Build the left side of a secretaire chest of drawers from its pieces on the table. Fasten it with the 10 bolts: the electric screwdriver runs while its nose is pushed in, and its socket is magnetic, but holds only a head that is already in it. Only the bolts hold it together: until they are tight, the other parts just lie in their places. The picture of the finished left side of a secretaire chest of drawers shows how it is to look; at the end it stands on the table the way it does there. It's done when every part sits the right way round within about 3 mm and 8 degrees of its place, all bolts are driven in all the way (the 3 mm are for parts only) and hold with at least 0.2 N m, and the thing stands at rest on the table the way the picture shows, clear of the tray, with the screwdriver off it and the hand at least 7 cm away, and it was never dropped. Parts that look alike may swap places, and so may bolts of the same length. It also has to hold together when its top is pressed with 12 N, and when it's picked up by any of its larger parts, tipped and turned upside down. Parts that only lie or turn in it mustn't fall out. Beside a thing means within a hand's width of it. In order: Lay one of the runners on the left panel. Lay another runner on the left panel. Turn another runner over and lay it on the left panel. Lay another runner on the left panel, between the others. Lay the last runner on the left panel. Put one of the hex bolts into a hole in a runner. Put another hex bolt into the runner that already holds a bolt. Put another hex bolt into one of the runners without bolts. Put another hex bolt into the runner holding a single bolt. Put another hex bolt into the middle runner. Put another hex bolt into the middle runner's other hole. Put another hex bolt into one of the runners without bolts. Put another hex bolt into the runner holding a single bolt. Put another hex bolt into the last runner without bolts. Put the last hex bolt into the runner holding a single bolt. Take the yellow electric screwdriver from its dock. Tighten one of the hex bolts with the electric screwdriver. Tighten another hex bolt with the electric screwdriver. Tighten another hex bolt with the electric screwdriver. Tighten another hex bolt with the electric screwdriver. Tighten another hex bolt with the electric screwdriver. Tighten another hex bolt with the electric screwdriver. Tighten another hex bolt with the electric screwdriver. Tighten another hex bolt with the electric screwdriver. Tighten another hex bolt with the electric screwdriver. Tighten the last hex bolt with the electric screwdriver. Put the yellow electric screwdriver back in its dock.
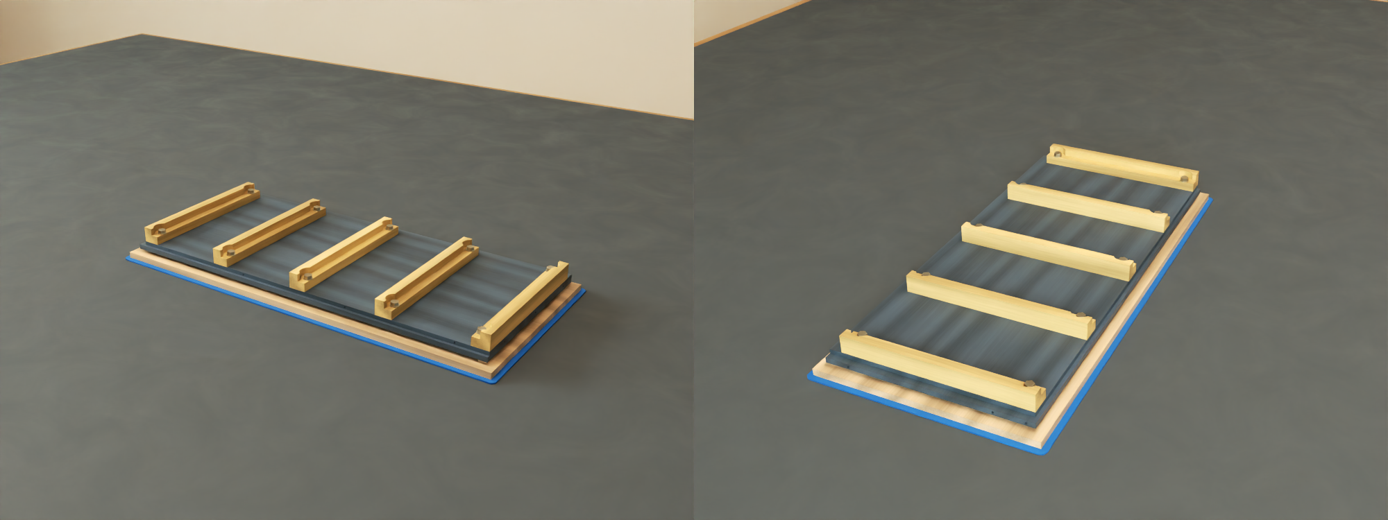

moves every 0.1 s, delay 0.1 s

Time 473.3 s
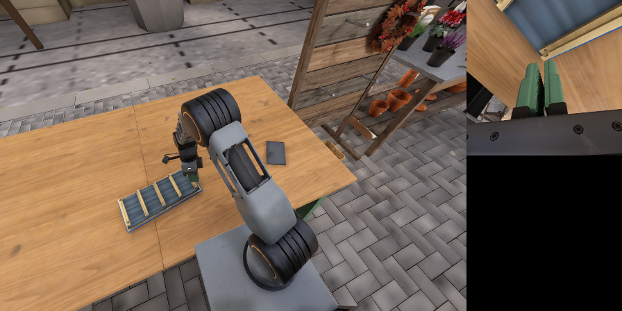C553 R457679351511595471489530595006e489567325

R466504475519482488500
R468504476520484491500
R475507480516487494500
R482510486511491497500
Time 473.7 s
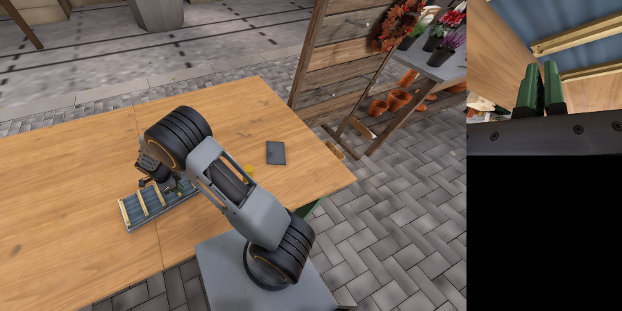C553 R443681341531595503468507595006e475568311

R490511494506495499500
R496510498
R500508499
R500504500
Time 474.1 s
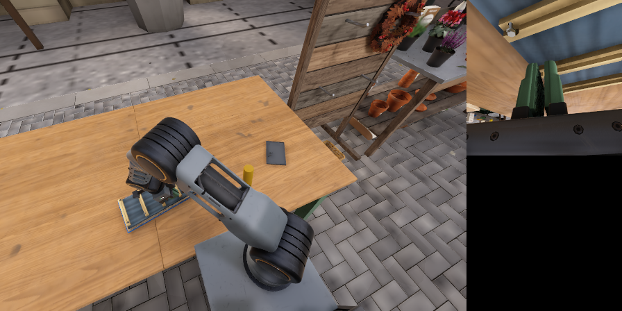C553 R439685338532594512462501593006e469572307

hold
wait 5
R500501500
hold
R500500500
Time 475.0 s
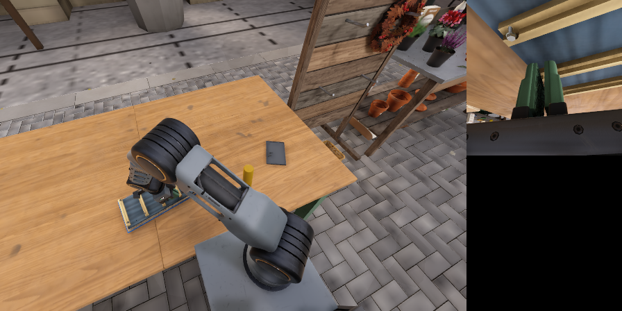C553 R439686338532594512462501593006e469572307

hold
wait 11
R500502501
R500503501
hold
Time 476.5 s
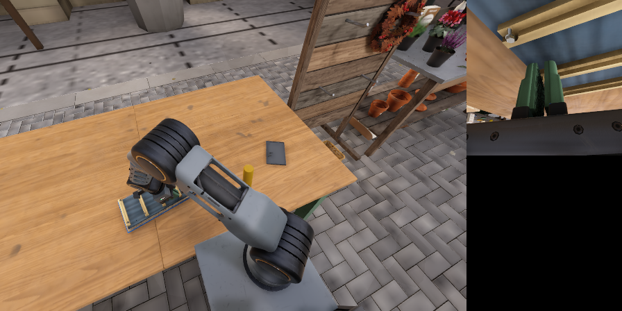C553 R439686338532594512462501593006e469573307

hold
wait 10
R500501500
R500503500
R500504500
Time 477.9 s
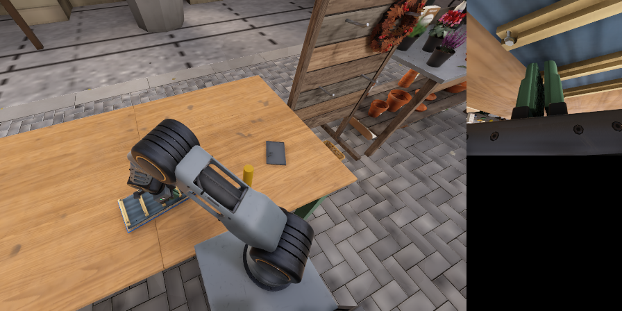C553 R439687338532594512462501593006e468573307

hold
hold
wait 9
R500500500500500499514
R500500500500500499506
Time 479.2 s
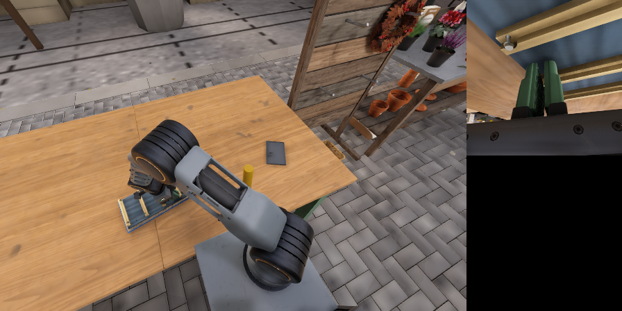C553 R439688338532594512462501593006e468574307

hold
hold
hold
hold
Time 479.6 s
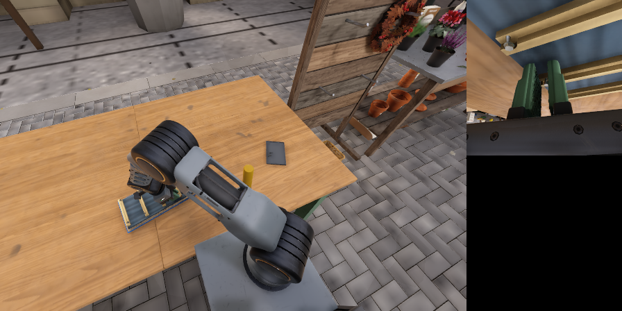C553 R439688338533594512462501593012e468574307

hold
hold
hold
hold
